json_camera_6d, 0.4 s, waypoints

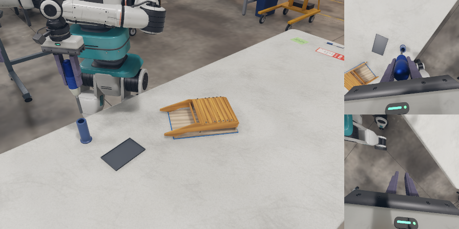R -705 -216 1120, 0 77 64, -21 62 -75, 22. L -349 -116 976, 1 78 63, -98 -12 17, 37. Base. Camera 809, 0 -77 -63
{"right": {"position": [-0.705, -0.216, 1.120], "rotation": [0.977, 0.136, -0.165, -0.214, 0.622, -0.753], "gripper": 0.022}, "left": {"position": [-0.349, -0.116, 0.976], "rotation": [-0.206, 0.616, -0.760, -0.978, -0.120, 0.168], "gripper": 0.037}, "base": [0.000, 0.000, 0.000]}

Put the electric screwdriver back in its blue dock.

{"right": {"position": [-0.705, -0.217, 1.120], "rotation": [0.977, 0.135, -0.166, -0.214, 0.622, -0.753], "gripper": 0.022}, "left": {"position": [-0.359, -0.116, 0.973], "rotation": [-0.212, 0.615, -0.760, -0.977, -0.132, 0.166], "gripper": 0.027}, "base": [0.000, 0.000, 0.000]}
